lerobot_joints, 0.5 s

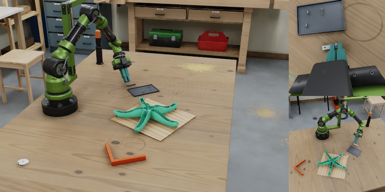R joints -65 44 10 95 -66 82 121, 232 343 34, 42 -43 -80, -71 -71 1, 6. Camera 788 -1380 809, -23 87 -44, 97 25 -1
{"j1.pos": -64.8, "j2.pos": 44.0, "j3.pos": 10.2, "j4.pos": 95.1, "j5.pos": -66.0, "j6.pos": 82.0, "j7.pos": 120.6, "grip.pos": 7}

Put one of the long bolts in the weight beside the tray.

{"j1.pos": -64.7, "j2.pos": 45.2, "j3.pos": 10.2, "j4.pos": 95.1, "j5.pos": -66.1, "j6.pos": 80.8, "j7.pos": 121.9, "grip.pos": 0}
